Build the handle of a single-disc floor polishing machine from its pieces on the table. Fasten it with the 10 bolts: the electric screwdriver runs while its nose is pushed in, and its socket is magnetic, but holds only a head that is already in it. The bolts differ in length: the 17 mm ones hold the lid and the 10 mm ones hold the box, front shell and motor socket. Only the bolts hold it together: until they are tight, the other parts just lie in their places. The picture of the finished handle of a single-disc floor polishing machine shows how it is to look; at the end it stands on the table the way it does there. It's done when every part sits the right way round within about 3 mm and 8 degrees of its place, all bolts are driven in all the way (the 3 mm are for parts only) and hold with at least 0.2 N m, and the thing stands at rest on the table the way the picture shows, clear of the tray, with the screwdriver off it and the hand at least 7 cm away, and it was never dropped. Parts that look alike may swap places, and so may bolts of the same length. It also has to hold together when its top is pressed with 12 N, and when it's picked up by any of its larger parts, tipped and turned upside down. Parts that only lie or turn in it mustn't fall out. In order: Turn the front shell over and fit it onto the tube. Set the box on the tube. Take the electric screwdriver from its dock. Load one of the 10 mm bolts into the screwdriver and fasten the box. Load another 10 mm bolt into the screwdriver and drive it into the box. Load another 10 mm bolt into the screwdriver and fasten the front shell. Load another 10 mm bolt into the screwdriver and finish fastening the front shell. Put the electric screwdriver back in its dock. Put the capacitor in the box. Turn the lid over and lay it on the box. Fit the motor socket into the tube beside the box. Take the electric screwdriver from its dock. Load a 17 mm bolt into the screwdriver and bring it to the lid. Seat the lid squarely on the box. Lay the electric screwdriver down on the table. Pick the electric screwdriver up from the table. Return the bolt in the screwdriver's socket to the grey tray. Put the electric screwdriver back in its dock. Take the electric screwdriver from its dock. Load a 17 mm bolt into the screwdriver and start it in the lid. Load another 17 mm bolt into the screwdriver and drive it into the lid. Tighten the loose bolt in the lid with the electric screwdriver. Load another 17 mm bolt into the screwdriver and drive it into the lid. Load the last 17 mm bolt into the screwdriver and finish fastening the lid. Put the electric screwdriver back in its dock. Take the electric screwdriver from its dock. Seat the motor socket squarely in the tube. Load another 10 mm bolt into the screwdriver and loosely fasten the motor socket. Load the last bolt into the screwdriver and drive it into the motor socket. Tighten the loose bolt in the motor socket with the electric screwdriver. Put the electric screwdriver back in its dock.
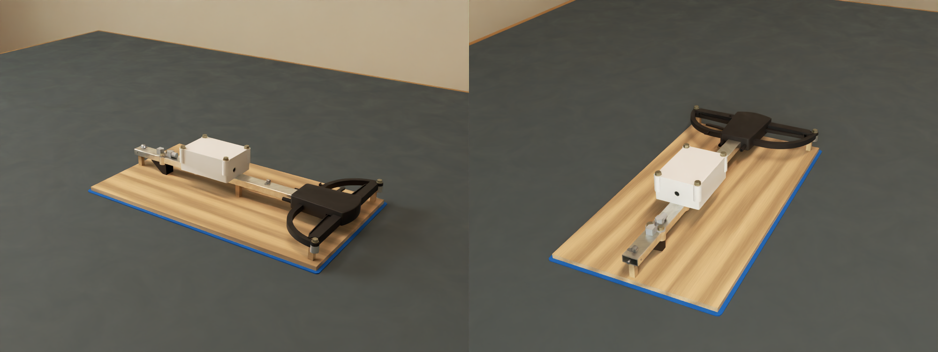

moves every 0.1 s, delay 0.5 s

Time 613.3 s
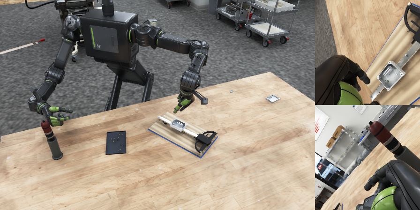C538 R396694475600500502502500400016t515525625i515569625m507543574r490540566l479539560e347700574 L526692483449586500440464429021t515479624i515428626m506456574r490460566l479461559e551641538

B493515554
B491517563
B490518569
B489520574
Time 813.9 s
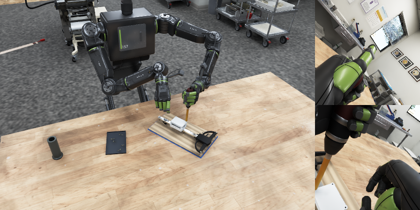C538 R513700488514595472497472404001t518535607i519559608m506543574r490540566l479539559e438694534 L523663480408487463462508592000t568406580i522460578m505467569r489469567l472457575e579648587

hold
hold
hold
hold
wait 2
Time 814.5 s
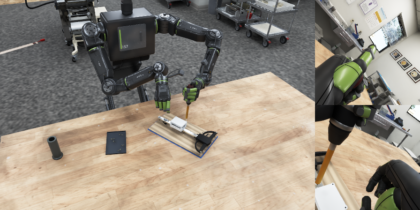C538 R513700488514595472497472404001t518535607i519559608m506543574r490540566l479539559e438694534 L523661480408487463462509592000t568406580i522460578m505467569r489469567l472457575e579647588

hold
hold
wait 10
R498498500
R495497499e496499493
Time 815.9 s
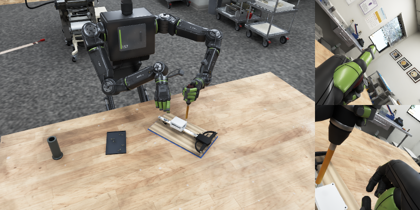C538 R513700488514595472497472404001t518535607i519559608m506543574r490540566l479539559e437694534 L523661480408487463462509592000t568406580i522460578m505467569r489469567l472457575e579647588

R489497497500499500500e488497488
R478499491502496500500e476498484
R469500484503493500500
R461505478504491500500
R457507474504490500500t500500499
R456509472504489500500t500503498i500497499m500500499r500500499l500500499e449499491
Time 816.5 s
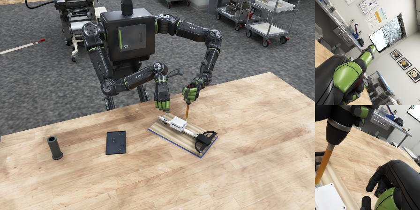C538 R511700487514595472498472404001t518535607i519559608m506543574r490540566l479539559e435693531 L524661480408487463462509592000t568406580i522460578m505467569r489469567l472457575e579647588

R456510472504489500500t500504498i500496498m500500497r500500497l500500497
R457509472504489500500m500500497l501500497
R457510473504489499500t500498501i500501501m500500502r500500502l500500502
R456509473504489499500m500500502r500500502l500500502
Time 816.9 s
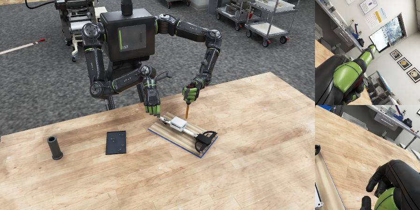C538 R494702477517596480511478403001t518535606i519559607m506543574r490540566l479539559e418695526 L523661480408487463462509592000t568406580i522460578m505467569r489469567l472457575e579647588

R456508474504489499500m500500502r500500502
R458508474504489498500l500500501
R461509475504490498500m500500501
R468510480503492499500
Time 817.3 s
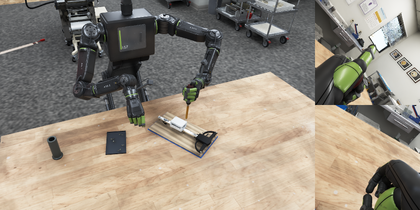C538 R479707467520597488525483405000t518538605i519556606m506543572r490540564l479539557e397693524 L523661480408487463462509592000t568406580i522460578m505467569r489469567l472457575e579647588

R478511486501494499500
R489511493
R495508497500499500500
R499504500
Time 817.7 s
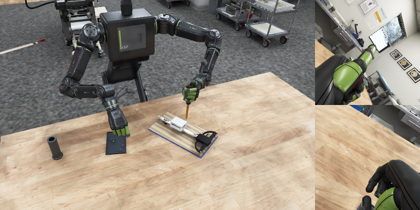C538 R461711455523597497540488409000t518535606i519558608m506543574r490540566l479539560e382688525 L523661480408487463462509592000t568406580i522460578m505467569r489469567l472457575e579647588

hold
hold
hold
hold
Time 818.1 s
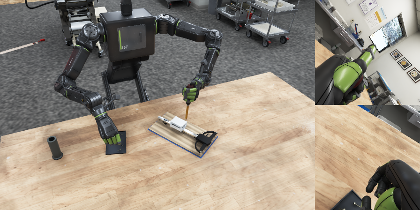C538 R455716451523597500545489411000t518535606i519558608m506543574r490540566l479539560e379687525 L523661480408487463462509592000t568406580i522460578m505467569r489469567l472457575e579647588

hold
hold
hold
hold
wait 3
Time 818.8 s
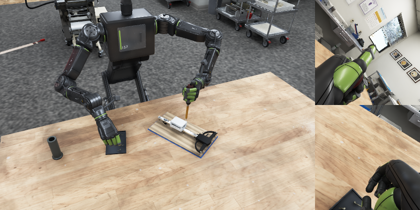C538 R455716451523597500545489411000t518535606i519558608m506543574r490540566l479539560e379687525 L523661480408487463462509592000t568406580i522460578m505467569r489469567l472457575e579647588

hold
hold
hold
hold
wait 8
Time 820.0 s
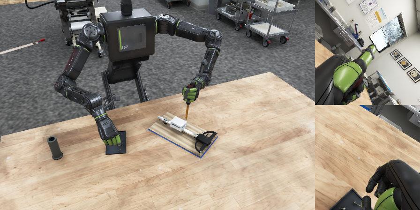C538 R455716451523597500545489411000t518535606i519558608m506543574r490540566l479539560e379687525 L523661480408487463462509592000t568406580i522460578m505467569r489469567l472457575e579647588

hold
hold
hold
hold
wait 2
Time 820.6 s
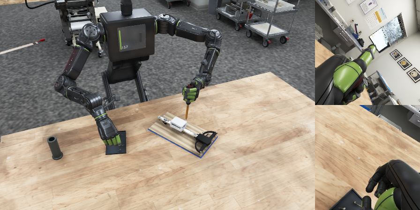C538 R455716451523597500545489411000t518535606i519558608m506543574r490540566l479539560e379687525 L523661480408487463462509592000t568406580i522460578m505467569r489469567l472457575e579647588

hold
hold
hold
hold
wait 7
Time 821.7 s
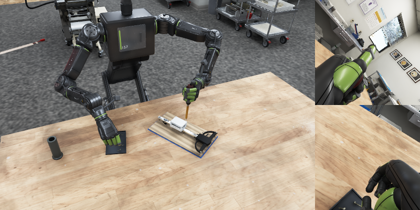C538 R455716451523597500545489411000t518535606i519558608m506543574r490540566l479539560e379687525 L523661480408487463462509592000t568406580i522460578m505467569r489469567l472457575e579647588

hold
hold
hold
hold
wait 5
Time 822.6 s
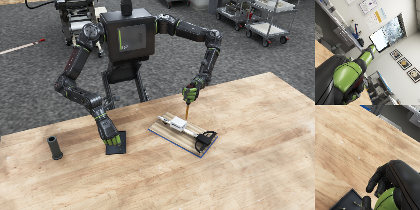C538 R455716451523597500545489411000t518535606i519558608m506543574r490540566l479539560e379687525 L523661480408487463462509592000t568406580i522460578m505467569r489469567l472457575e579647588

hold
hold
hold
hold
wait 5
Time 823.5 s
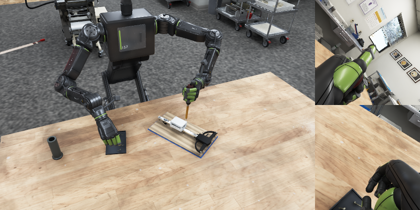C538 R455716451523597500545489411000t518535606i519558608m506543574r490540566l479539560e379687525 L523661480408487463462509592000t568406580i522460578m505467569r489469567l472457575e579647588

hold
hold
hold
hold
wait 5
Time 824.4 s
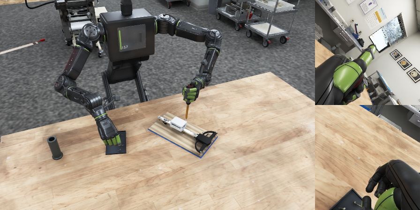C538 R455716451523597500545489411000t518535606i519558608m506543574r490540566l479539560e379687525 L523661480408487463462509592000t568406580i522460578m505467569r489469567l472457575e579647588

hold
hold
hold
hold
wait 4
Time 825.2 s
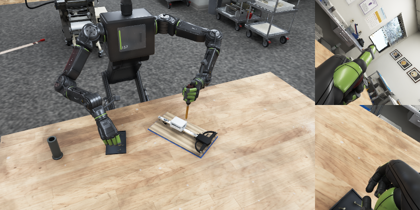C538 R455716451523597500545489411000t518535606i519558608m506543574r490540566l479539560e379687525 L523661480408487463462509592000t568406580i522460578m505467569r489469567l472457575e579647588

hold
hold
hold
hold
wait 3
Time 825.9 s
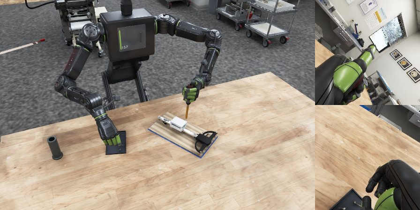C538 R455716451523597500545489411000t518535606i519558608m506543574r490540566l479539560e379687525 L523661480408487463462509592000t568406580i522460578m505467569r489469567l472457575e579647588

hold
hold
hold
hold
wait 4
